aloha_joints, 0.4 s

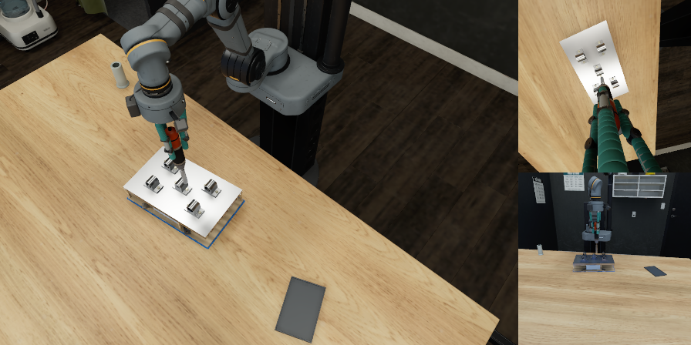R joints -16 4 14 80 -31 104 40, 541 120 277, 0 2 -100, -87 -50 -1, 33. Torso joints 666. Base. Camera 866 693 1080, -42 -38 -83, -67 74 0
[-0.275, 0.062, 0.240, 1.403, -0.546, 1.808, 0.697, 0.25, 0.666, 0.000, 0.000, 0.000]

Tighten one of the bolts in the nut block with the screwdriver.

[-0.278, 0.063, 0.240, 1.407, -0.542, 1.799, 0.703, 0.00, 0.666, 0.000, 0.000, 0.000]
